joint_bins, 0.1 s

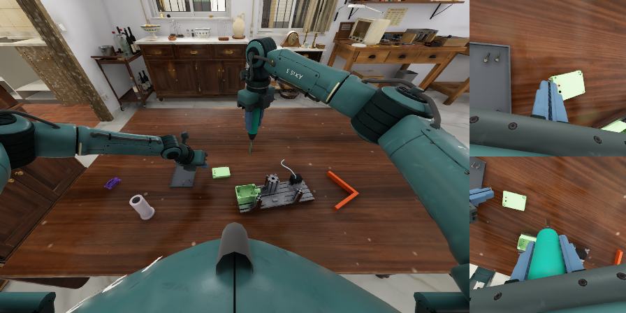R joints 91 12 -79 60 -95 100 10, 570 -65 254, 0 1 -100, 62 -79 0, 36. L joints 90 36 -122 91 75 -28 -123, 555 129 55, 39 -35 -85, -22 -94 28, 2. Torso joints 387. Base. Head 0 45. Camera 111 0 557, 71 0 -71, 0 -100 0

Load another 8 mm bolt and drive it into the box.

127 127 127 127 127 127 127 1 121 125 131 123 114 148 120 0 128 128 128 128 128 128
